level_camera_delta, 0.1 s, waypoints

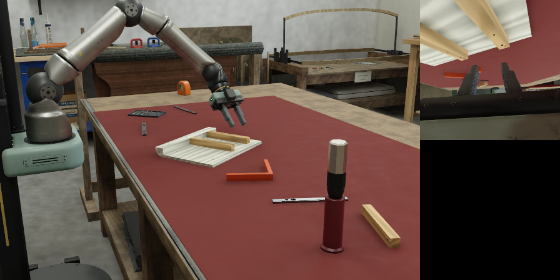R 87 412 1650, 37 70 -61, 85 0 52, 38. Base. Camera 496, 0 28 96, 100 2 0

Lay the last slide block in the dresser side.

R530500468499526500500 B500500500
